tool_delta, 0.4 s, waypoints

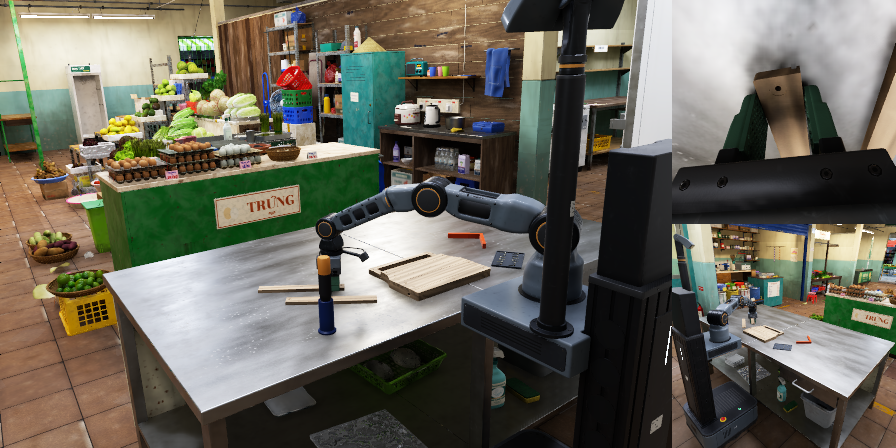R -35 640 1535, 0 100 0, -1 0 -100, 36. Base. Camera 1415, -1 28 96, 100 4 0

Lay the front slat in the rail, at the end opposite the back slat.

R500500496500500500464 B500500500
